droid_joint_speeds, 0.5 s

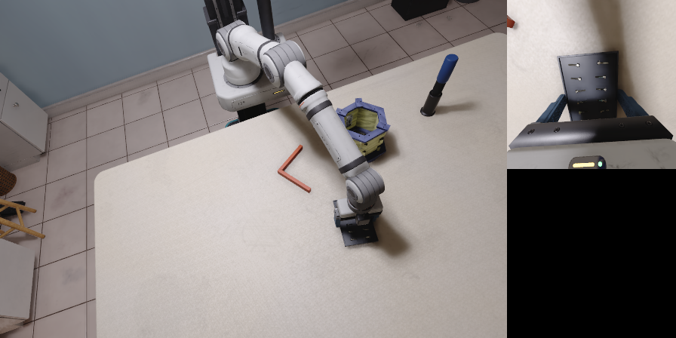R joints -15 64 52 0 64 -158, 764 183 23, 1 0 -100, 12 99 0, 96. Torso joints 419. Base. Camera 1062 -42 937, -53 -2 -85, 23 96 -17

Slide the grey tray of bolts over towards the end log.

[-0.19, -0.14, 0.29, 0.00, -0.15, -0.04, 0.25, 0.000, 0.000, 0.000, 0.000]
